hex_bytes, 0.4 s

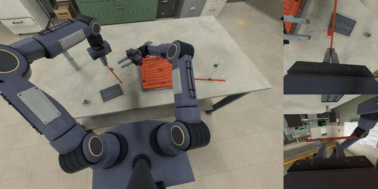R -125 509 472, -78 0 -63, 63 0 -78, 32. L -224 500 470, 0 100 -1, -78 -1 -63, 4. Base. Camera 689, 0 89 45, 100 0 0

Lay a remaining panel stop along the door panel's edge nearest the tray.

8007FE832800800800B66800800800800800800FFE800800800
